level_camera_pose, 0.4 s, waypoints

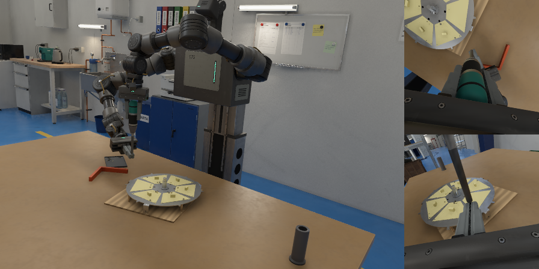R -267 472 1309, 51 24 -82, -85 0 -53, 1. L -259 301 1299, -1 100 0, -99 -1 10, 36. Base. Camera 1353, 2 26 96, 100 -7 0
R433618577551524418415500447001 L435575575499600500401499510036 B500500500

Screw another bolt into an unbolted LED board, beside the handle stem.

R433618577551525418415500447000 L435575575499600499409499458000
